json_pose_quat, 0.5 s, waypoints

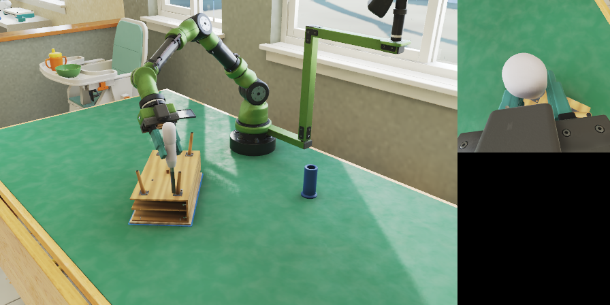R 500 214 208, 12 70 -71, 98 -18 -1, 33. Camera 1105 1139 717, -59 -68 -42, -76 66 0
{"arm": {"position": [0.500, 0.214, 0.208], "rotation": [0.248, -0.709, -0.592, -0.292], "gripper": 0.033}}

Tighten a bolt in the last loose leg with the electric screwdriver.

{"arm": {"position": [0.501, 0.215, 0.216], "rotation": [0.248, -0.708, -0.593, -0.292], "gripper": 0.000}}
